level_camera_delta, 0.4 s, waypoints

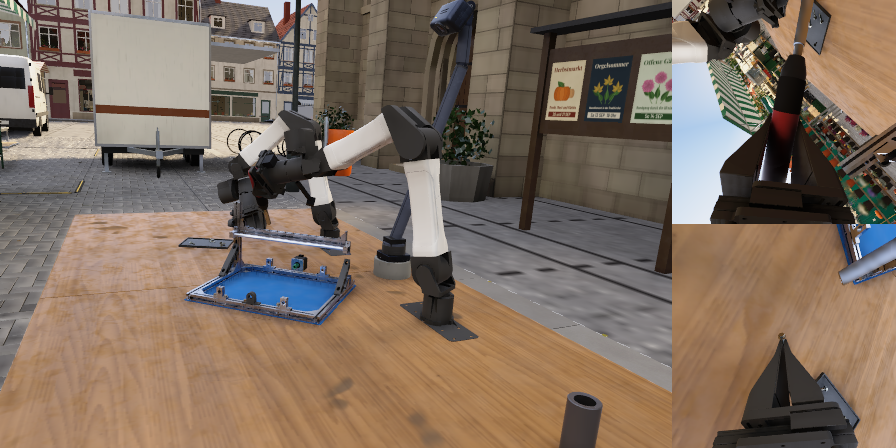R -206 362 1481, 17 81 -56, -44 -45 -78, 2. L -197 202 1321, -82 24 52, -28 63 -72, 31. Camera 408, 1 21 98, 100 -5 0

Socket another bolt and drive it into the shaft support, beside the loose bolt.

R513495490496525482498 L500500500500500500490
